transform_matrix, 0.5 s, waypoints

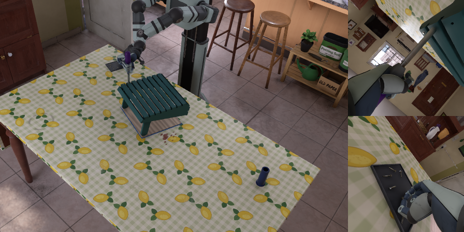R 467 -196 -1, 0 0 -100, 2 -100 0, 0, tips 15 33 89, 16 45 90, 6 36 56, -8 34 50. L 752 196 296, 50 86 -13, -85 51 10, 0, tips 29 -52 87, 16 -30 59, 4 -29 58, -8 -26 54. Base. Camera 1823 1338 1449, -58 -44 -69, -65 75 7
right matrix: 1.000 0.019 -0.002 0.467 0.019 -1.000 0.001 -0.196 -0.002 -0.001 -1.000 -0.001; gripper: 0.000; thumb: 0.015 0.033 0.089; index: 0.016 0.045 0.090; middle: 0.006 0.036 0.056; ring: -0.008 0.034 0.050
left matrix: -0.154 -0.852 0.501 0.752 -0.063 0.515 0.855 0.196 -0.986 0.100 -0.133 0.296; gripper: 0.000; thumb: 0.029 -0.052 0.087; index: 0.016 -0.030 0.059; middle: 0.004 -0.029 0.058; ring: -0.008 -0.026 0.054
base: 0.000 0.000 0.000

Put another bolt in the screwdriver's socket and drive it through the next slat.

right matrix: 1.000 0.019 -0.005 0.467 0.019 -1.000 0.003 -0.196 -0.005 -0.003 -1.000 -0.003; thumb: 0.015 0.035 0.089; index: 0.016 0.044 0.090; middle: 0.006 0.037 0.056; ring: -0.008 0.035 0.049
left matrix: -0.159 -0.850 0.502 0.752 -0.053 0.515 0.856 0.195 -0.986 0.110 -0.128 0.290; thumb: 0.029 -0.054 0.086; index: 0.018 -0.038 0.047; middle: 0.005 -0.038 0.049; ring: -0.008 -0.035 0.043
